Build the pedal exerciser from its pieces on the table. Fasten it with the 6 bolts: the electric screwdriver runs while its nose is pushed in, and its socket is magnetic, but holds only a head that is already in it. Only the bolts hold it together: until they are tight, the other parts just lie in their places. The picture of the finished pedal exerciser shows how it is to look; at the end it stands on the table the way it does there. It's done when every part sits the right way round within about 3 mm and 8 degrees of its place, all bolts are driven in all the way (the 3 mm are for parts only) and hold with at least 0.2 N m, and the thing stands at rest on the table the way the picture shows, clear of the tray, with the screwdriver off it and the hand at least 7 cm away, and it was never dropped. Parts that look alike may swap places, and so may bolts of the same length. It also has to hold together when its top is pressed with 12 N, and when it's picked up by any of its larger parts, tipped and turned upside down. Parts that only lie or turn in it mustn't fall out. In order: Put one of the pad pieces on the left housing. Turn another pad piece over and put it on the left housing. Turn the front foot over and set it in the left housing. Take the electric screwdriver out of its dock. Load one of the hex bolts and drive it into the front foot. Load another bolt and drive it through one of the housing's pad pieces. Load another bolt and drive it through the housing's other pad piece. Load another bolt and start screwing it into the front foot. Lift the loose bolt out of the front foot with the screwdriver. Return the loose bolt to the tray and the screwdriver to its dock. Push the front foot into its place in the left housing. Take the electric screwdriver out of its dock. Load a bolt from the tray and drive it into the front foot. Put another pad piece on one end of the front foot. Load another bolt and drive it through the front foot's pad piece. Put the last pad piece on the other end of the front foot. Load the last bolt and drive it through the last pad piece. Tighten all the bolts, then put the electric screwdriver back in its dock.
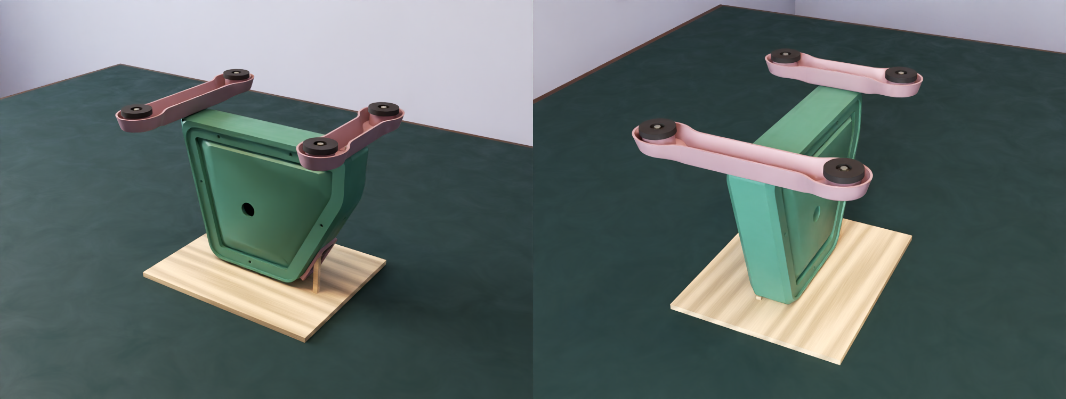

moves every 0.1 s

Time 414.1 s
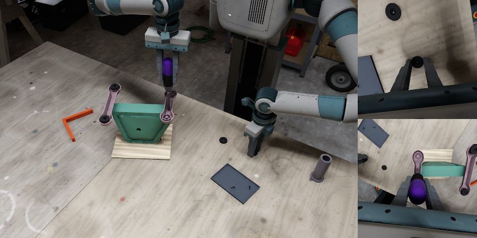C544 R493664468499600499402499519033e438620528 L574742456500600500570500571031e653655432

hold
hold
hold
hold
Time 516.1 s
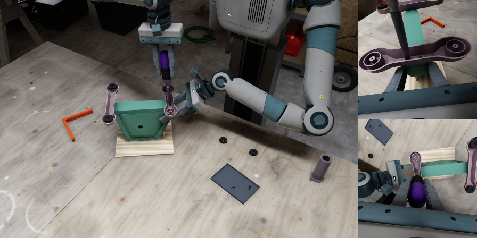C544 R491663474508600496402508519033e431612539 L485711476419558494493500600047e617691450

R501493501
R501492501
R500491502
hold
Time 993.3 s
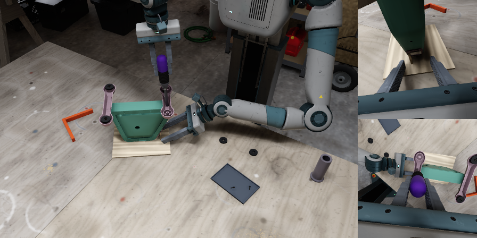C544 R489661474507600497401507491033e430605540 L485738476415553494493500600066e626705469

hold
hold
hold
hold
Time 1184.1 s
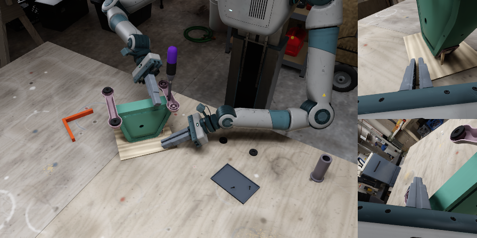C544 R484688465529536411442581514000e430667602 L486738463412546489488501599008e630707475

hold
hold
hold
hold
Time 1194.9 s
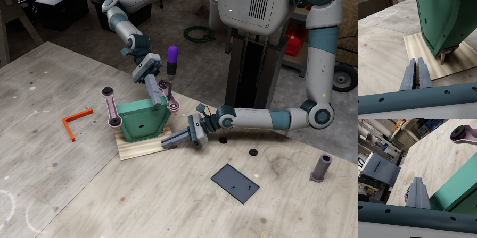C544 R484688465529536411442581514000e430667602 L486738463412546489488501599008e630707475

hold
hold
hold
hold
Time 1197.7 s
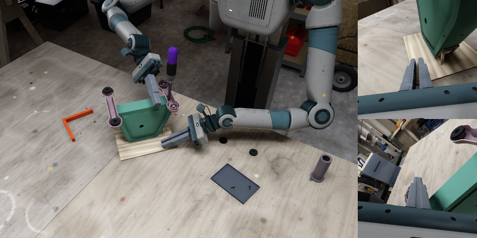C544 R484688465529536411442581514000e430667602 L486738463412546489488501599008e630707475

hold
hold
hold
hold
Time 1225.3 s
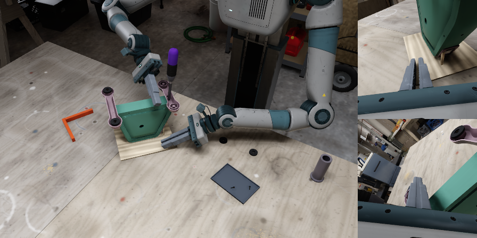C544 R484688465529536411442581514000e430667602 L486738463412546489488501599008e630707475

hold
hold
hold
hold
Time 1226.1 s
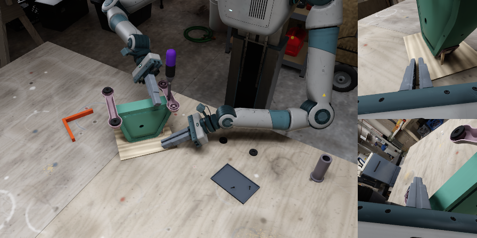C544 R484688465529536411442581514000e430667602 L486738463412546489488501599008e630707475

hold
hold
hold
hold
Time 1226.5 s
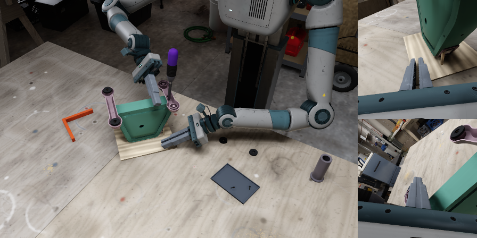C544 R484688465529536411442581514000e430667602 L486738463412546489488501599008e630707475

hold
hold
hold
hold
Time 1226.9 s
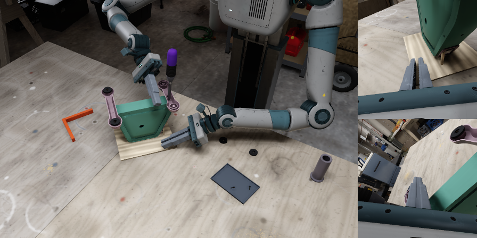C544 R484688465530536411442581514000e430667602 L486738463412546489488501599008e630707475

hold
hold
hold
hold
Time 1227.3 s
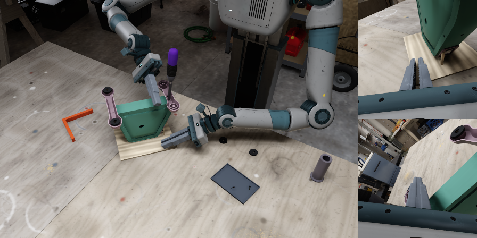C544 R484688465529536411442581514000e430667602 L486738463412546489488501599008e630707475

hold
hold
hold
hold
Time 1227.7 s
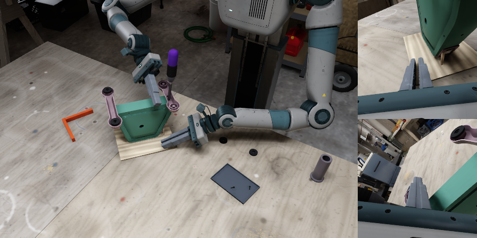C544 R484688465529536411442581514000e430667602 L486738463412546489488501599008e630707475

hold
hold
hold
hold
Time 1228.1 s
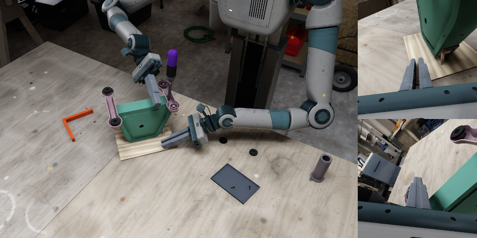C544 R484688465529536411442581514000e430667602 L486738463412546489488501599008e630707475

hold
hold
hold
hold
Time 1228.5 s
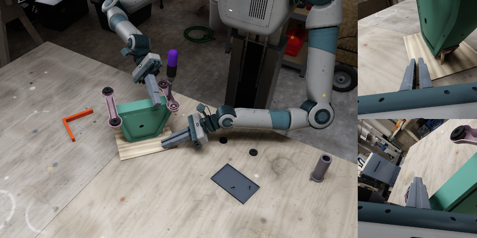C544 R484688465529536411442581514000e430667602 L486738463412546489488501599008e630707475

hold
hold
hold
hold
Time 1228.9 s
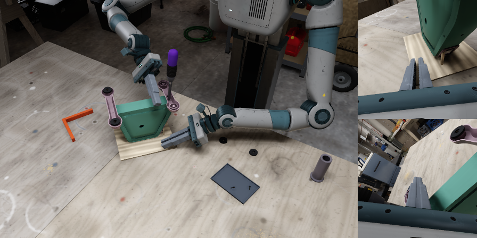C544 R484688465529536411442581514000e430667602 L486738463412546489488501599008e630707475

hold
hold
hold
hold
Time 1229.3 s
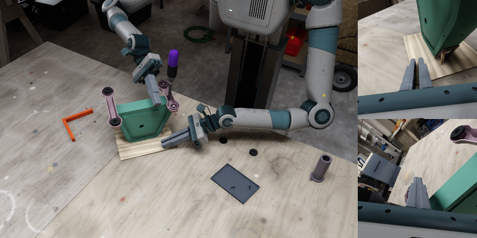C544 R484688465529536411442581514000e430667602 L486738463412546489488501599008e630707475

hold
hold
hold
hold
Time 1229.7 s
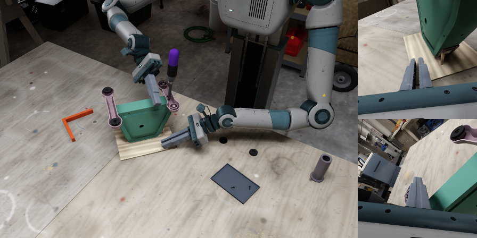C544 R484688465529536411442581514000e430667602 L486738463412546489488501599008e630707475

hold
hold
hold
hold
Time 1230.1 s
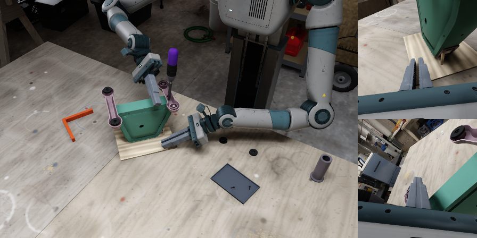C544 R484688465529536411442581514000e430667602 L486738463412546489488501599008e630707475

hold
hold
hold
hold
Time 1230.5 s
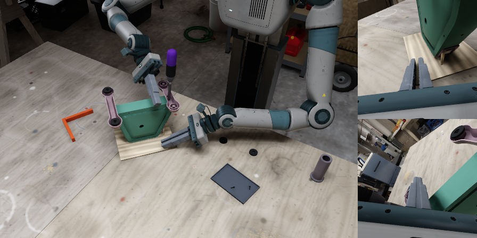C544 R484688465529536411442581514000e430667602 L486738463412546489488501599008e630707475

hold
hold
hold
hold
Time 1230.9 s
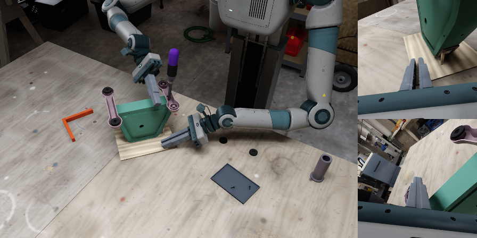C544 R484688465529536411442581514000e430667602 L486738463412546489488501599008e630707475

hold
hold
hold
hold
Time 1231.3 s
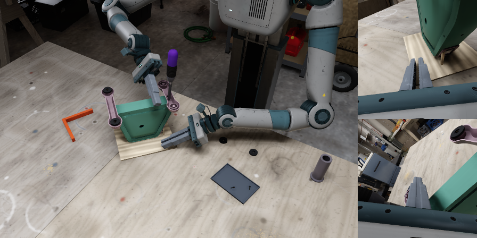C544 R484688465529536411442581514000e430667602 L486738463412546489488501599008e630707475

hold
hold
hold
hold
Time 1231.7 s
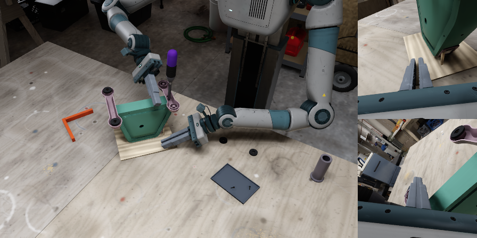C544 R484688465529536411442581514000e430667602 L486738463412546489488501599008e630707475

hold
hold
hold
hold
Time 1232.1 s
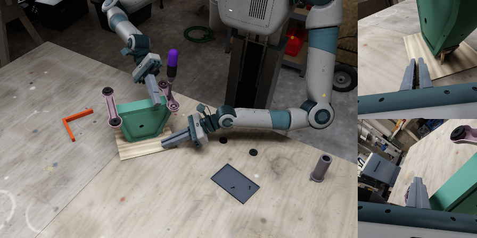C544 R484688465529536411442581514000e430667602 L486738463412546489488501599008e630707475

hold
hold
hold
hold
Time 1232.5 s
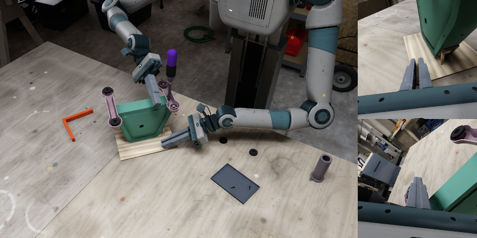C544 R484688465529536411442581514000e430667602 L486738463412546489488501599008e630707475

hold
hold
hold
hold
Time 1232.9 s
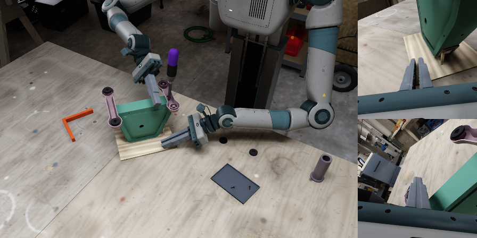C544 R484688465529536411442581514000e430667602 L486738463412546489488501599008e630707475

hold
hold
hold
hold
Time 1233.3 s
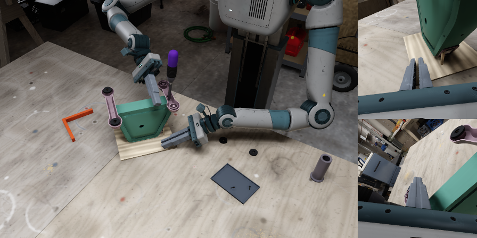C544 R484688465529536411442581514000e430667602 L486738463412546489488501599008e630707475

hold
hold
hold
hold
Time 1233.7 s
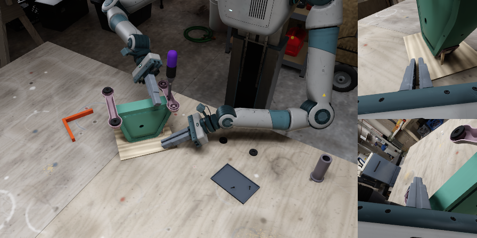C544 R484688465529536411442581514000e430667602 L486738463412546489488501599008e630707475

hold
hold
hold
hold
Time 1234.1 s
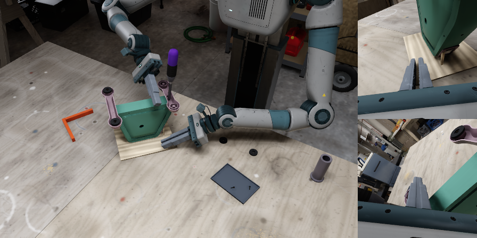C544 R484688465529536411442581514000e430667602 L486738463412546489488501599008e630707475

hold
hold
hold
hold
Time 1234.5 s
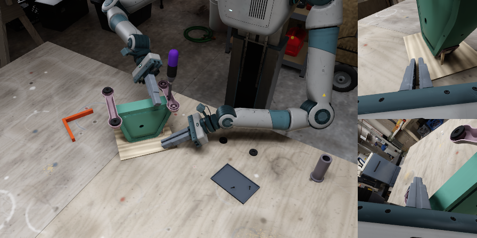C544 R484688465529536411442581514000e430667602 L486738463412546489488501599008e630707475

hold
hold
hold
hold
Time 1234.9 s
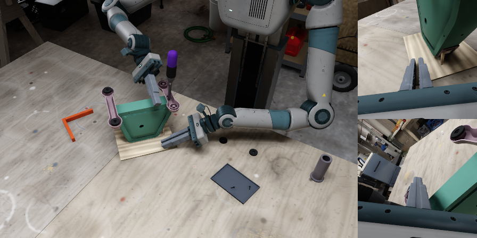C544 R484688465529536411442581514000e430667602 L486738463412546489488501599008e630707475

hold
hold
hold
hold
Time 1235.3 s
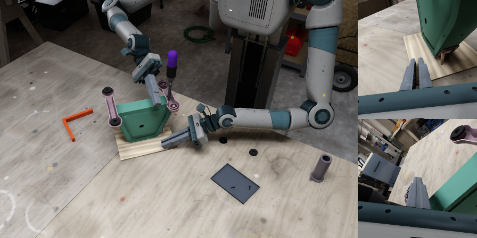C544 R484688465529536411442581514000e430667602 L486738463412546489488501599008e630707475

hold
hold
hold
hold
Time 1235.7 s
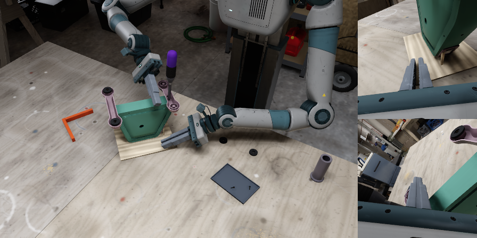C544 R484688465529536411442581514000e430667602 L486738463412546489488501599008e630707475

hold
hold
hold
hold
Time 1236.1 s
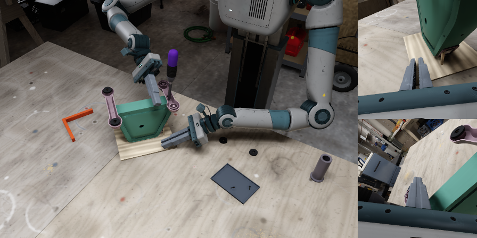C544 R484688465529536411442581514000e430667602 L486738463412546489488501599008e630707475

hold
hold
hold
hold
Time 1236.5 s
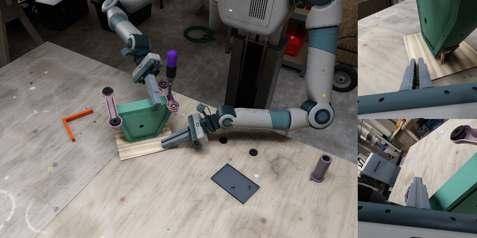C544 R484688465529536411442581514000e430667602 L486738463412546489488501599008e630707475

hold
hold
hold
hold
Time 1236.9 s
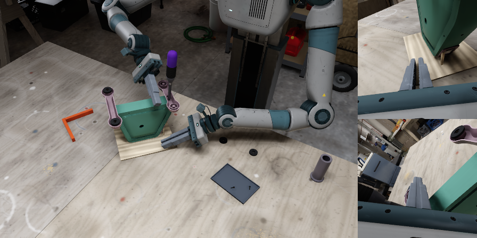C544 R484688465529536411442581514000e430667602 L486738463412546489488501599008e630707475

hold
hold
hold
hold
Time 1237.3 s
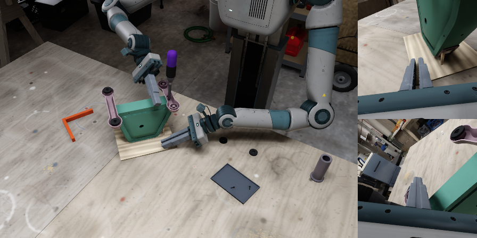C544 R484688465529536411442581514000e430667602 L486738463412546489488501599008e630707475

hold
hold
hold
hold
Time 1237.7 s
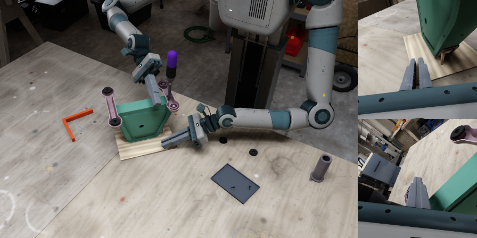C544 R484688465529536411442581514000e430667602 L486738463412546489488501599008e630707475

hold
hold
hold
hold
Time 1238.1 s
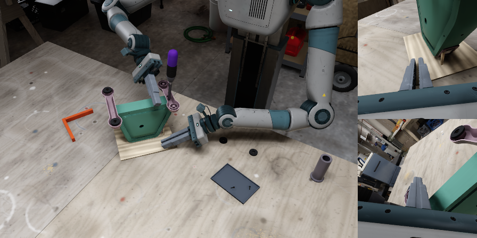C544 R484688465529536411442581514000e430667602 L486738463412546489488501599008e630707475

hold
hold
hold
hold
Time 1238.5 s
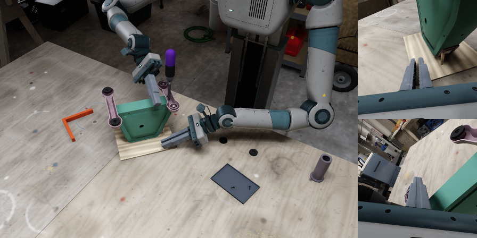C544 R484688465529536411442581514000e430667602 L486738463412546489488501599008e630707475

hold
hold
hold
hold
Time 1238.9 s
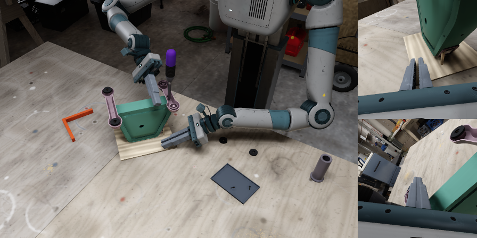C544 R484688465529536411442581514000e430667602 L486738463412546489488501599008e630707475

hold
hold
hold
hold
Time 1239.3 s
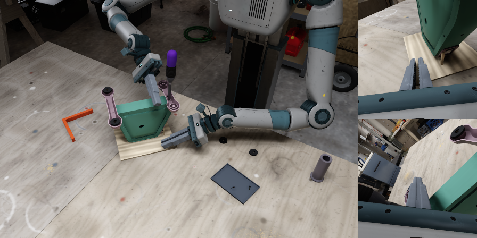C544 R484688465529536411442581514000e430667602 L486738463412546489488501599008e630707475

hold
hold
hold
hold
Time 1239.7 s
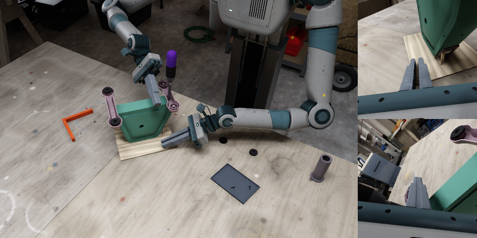C544 R484688465529536411442581514000e430667602 L486738463412546489488501599008e630707475

hold
hold
hold
hold
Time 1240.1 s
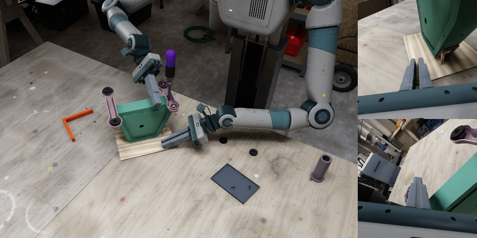C544 R484688465529536411442581514000e430667602 L486738463412546489488501599008e630707475

hold
hold
hold
hold
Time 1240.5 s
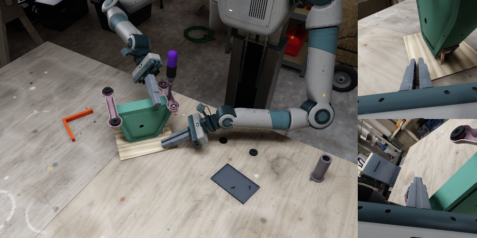C544 R484688465529536411442581514000e430667602 L486738463412546489488501599008e630707475

hold
hold
hold
hold
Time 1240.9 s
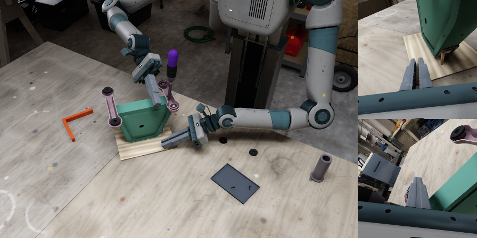C544 R484688465529536411442581514000e430667602 L486738463412546489488501599008e630707475

hold
hold
hold
hold
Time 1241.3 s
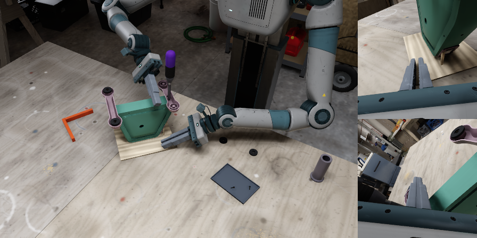C544 R484688465529536411442581514000e430667602 L486738463412546489488501599008e630707475

hold
hold
hold
hold
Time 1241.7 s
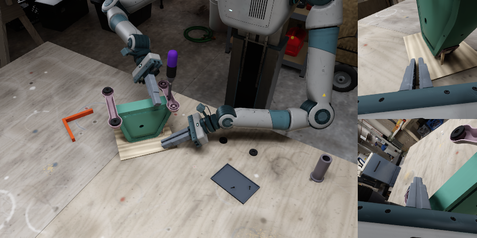C544 R484688465529536411442581514000e430667602 L486738463412546489488501599008e630707475

hold
hold
hold
hold
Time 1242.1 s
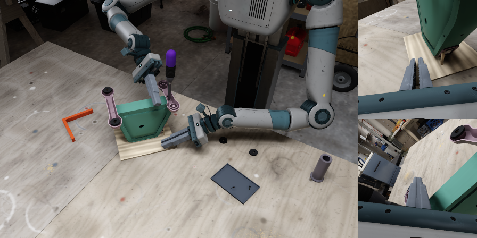C544 R484688465529536411442581514000e430667602 L486738463412546489488501599008e630707475

hold
hold
hold
hold
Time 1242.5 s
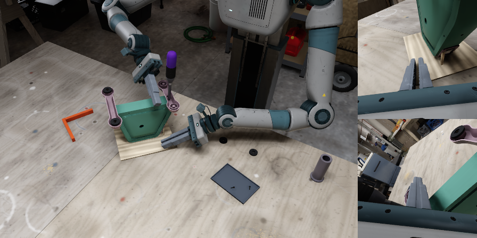C544 R484688465529536411442581514000e430667602 L486738463412546489488501599008e630707475

hold
hold
hold
hold
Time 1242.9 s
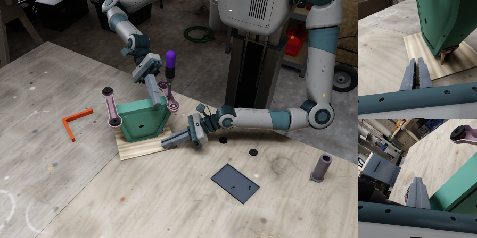C544 R484688465529536411442581514000e430667602 L486738463412546489488501599008e630707475

hold
hold
hold
hold
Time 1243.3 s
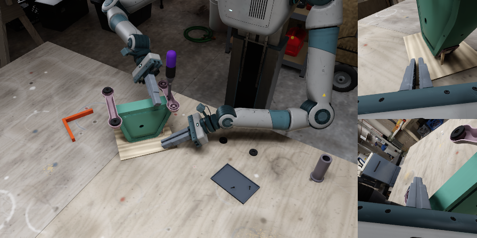C544 R484688465529536411442581514000e430667602 L486738463412546489488501599008e630707475

hold
hold
hold
hold
